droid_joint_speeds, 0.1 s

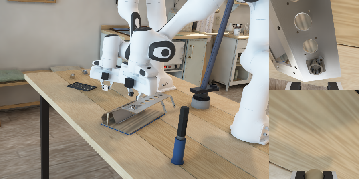R joints -24 11 28 165 -3 -1 -34, 421 -313 62, 11 9 -99, -64 77 0, 22. L joints 24 10 5 134 3 34 35, 518 105 164, 0 -6 -100, -15 99 -6, 34. Camera 1229 1118 595, -54 -78 -31, -83 55 8

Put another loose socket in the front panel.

[-0.89, -0.26, 1.46, -0.23, 1.10, 0.77, -0.97, 1.00, -0.14, -0.16, 0.11, 0.17, 0.56, -0.07, -0.44, 0.58]
